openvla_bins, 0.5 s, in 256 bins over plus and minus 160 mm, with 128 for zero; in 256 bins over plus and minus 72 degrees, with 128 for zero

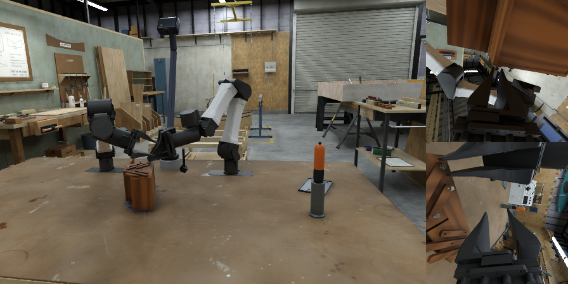R -202 23 1020, 90 34 28, 34 -94 2, 40. L -230 62 1106, -92 27 -27, 34 24 -91, 14. Camera 419, -3 -98 -21

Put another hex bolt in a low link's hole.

128 128 128 128 128 128 137 137 120 128 132 125 126 47
